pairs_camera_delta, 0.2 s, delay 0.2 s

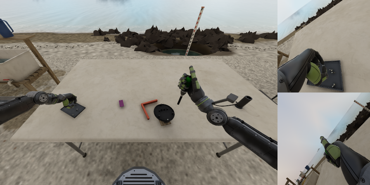R 177 -62 462, -93 -36 9, 35 -77 53, 0, tips 65 95 80, 22 45 80, 5 35 69, -11 33 67, -29 47 75. L -450 90 688, 15 71 69, -2 70 -71, 2, tips 18 -34 106, 18 -60 107, 6 -43 74, -10 -40 66, -21 -39 60. Base. Head 0 45. Camera 588, 0 -71 -71

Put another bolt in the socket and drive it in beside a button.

R: position x=+0 y=+0 z=+0 rotation rx=-0.1 ry=+0.1 rz=-0.2 thumb thumb_x=-1 thumb_y=+0 thumb_z=+0 index index_x=+0 index_y=+1 index_z=+0 middle middle_x=+0 middle_y=+0 middle_z=-1 ring ring_x=+0 ring_y=+1 ring_z=-1 little little_x=+0 little_y=+0 little_z=-1 | L: position x=+0 y=-5 z=-1 rotation rx=+0.1 ry=+19.3 rz=+18.0 grip=-1 thumb thumb_x=+0 thumb_y=+0 thumb_z=+0 index index_x=+0 index_y=+0 index_z=+0 middle middle_x=+0 middle_y=+0 middle_z=+0 ring ring_x=+0 ring_y=+0 ring_z=+0 little little_x=+0 little_y=+0 little_z=+0 | base forward=+0 left=+0 turn_left=+0.0
